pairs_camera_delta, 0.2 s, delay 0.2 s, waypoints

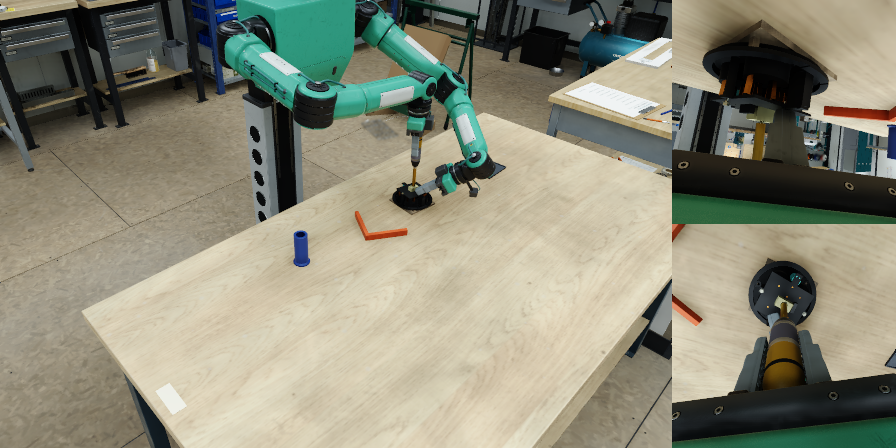R 248 -231 1614, 4 78 62, 31 -60 74, 30. L 270 -107 1677, -80 35 49, -23 57 -79, 0. Base. Camera 960, 0 -81 -59

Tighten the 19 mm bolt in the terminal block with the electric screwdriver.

R: position x=+4 y=+1 z=+6 rotation rx=-1.6 ry=-1.0 rz=+1.3 grip=-10 | L: position x=-1 y=+3 z=+4 rotation rx=+0.0 ry=+0.8 rz=-0.3 | base forward=+0 left=-1 turn_left=+0.0
